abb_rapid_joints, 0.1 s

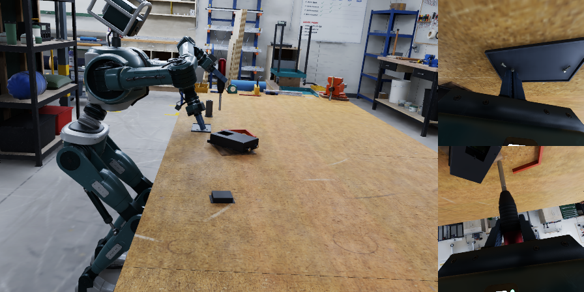R joints 99 25 -73 117 -125 96 -103, 486 -23 284, 78 13 -62, -17 99 0, 33. L joints 84 58 -101 132 -127 64 -122, 408 160 19, 41 -19 -89, 42 91 0, 2. Torso joints 270. Base. Camera 429 -1713 511, 3 95 -30, 100 -1 6
T_ROB_R: MoveAbsJ [98.8,24.5,-73.5,117.2,-125.4,95.6,-103.3], vmax, fine, tool0;
T_ROB_R: g_MoveTo 33.5;
T_ROB_L: MoveAbsJ [83.8,57.7,-101.4,131.8,-126.6,64.2,-121.7], vmax, fine, tool0;
T_ROB_L: g_MoveTo 1.7;
Set_torso [269.7];
Set_base [0.0,0.0,0.0];

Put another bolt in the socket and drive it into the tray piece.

T_ROB_R: MoveAbsJ [98.9,24.5,-73.4,117.3,-125.3,95.7,-103.3], vmax, fine, tool0;
T_ROB_R: g_MoveTo 0.0;
T_ROB_L: MoveAbsJ [84.6,58.1,-100.5,132.0,-124.8,64.3,-121.9], vmax, fine, tool0;
T_ROB_L: g_MoveTo 0.0;
